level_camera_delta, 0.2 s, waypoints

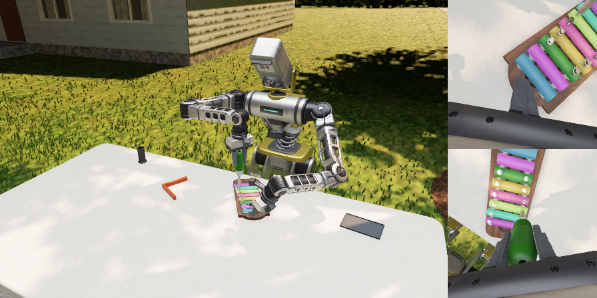R 56 666 1261, 0 100 0, -87 0 -49, 36. L 108 805 1087, -37 85 38, 72 0 69, 0. Base. Camera 835, -1 43 90, 100 2 0

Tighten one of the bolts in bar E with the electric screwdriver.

R498486498500496500490 L500504500500500499500 B500500500
